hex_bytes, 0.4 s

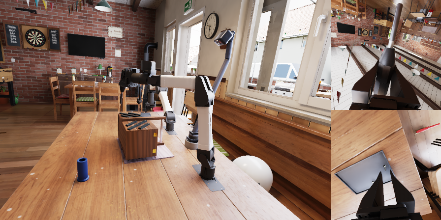R -168 455 1722, -1 100 3, 3 -3 100, 22. L -239 115 1000, -85 1 53, -53 1 -85, 34. Camera 483, 2 24 97, 100 -7 0

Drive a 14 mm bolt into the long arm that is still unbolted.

7FF800804800800800B4E8858017E67FF88B7FFB25
